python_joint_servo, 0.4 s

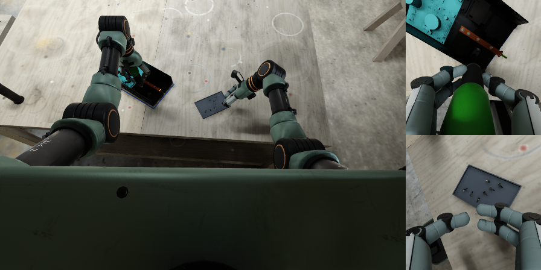R joints 25 -2 57 33 -79 29, 555 -91 96, 6 56 -83, 84 -48 -26, 9, tips 0 -14 129, 12 12 131, -12 13 131. L joints 39 3 54 1 -91 84, 617 272 163, 2 2 -100, -7 -100 -2, 20, tips 0 19 144, 12 -17 146, -12 -19 146. Torso joints 855. Base. Camera 109 0 830, 36 0 -93, 1 -100 0
right.servo_j([0.428, -0.030, 0.999, 0.581, -1.382, 0.504])
right.gripper.move(0.009)
right.move_thumb(0.000, -0.014, 0.129)
right.move_index(0.012, 0.012, 0.131)
right.move_middle(-0.012, 0.013, 0.131)
left.servo_j([0.676, 0.057, 0.941, 0.025, -1.596, 1.471])
left.gripper.move(0.020)
left.move_thumb(0.000, 0.019, 0.144)
left.move_index(0.012, -0.017, 0.146)
left.move_middle(-0.012, -0.019, 0.146)
torso.move(0.855)
base.move(0.000, 0.000, 0.000)

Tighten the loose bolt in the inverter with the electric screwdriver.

right.servo_j([0.430, -0.031, 0.996, 0.580, -1.382, 0.504])
left.servo_j([0.676, 0.057, 0.926, 0.025, -1.582, 1.468])
left.gripper.move(0.005)
left.move_thumb(0.000, -0.012, 0.127)
left.move_index(0.012, 0.006, 0.135)
left.move_middle(-0.012, 0.007, 0.134)
